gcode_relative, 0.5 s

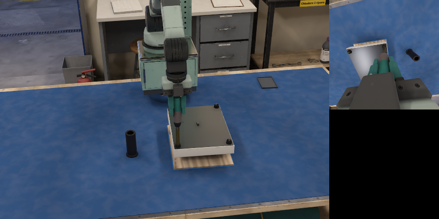R 562 -30 247, 1 0 -100, 0 -100 0, 30. Camera 1823 -196 1024, -85 8 -52, 11 99 -3

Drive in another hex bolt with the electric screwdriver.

G91 G1 X0.2 Y11.6 Z32.4 A0.0 B0.0 C0.4 S19.6
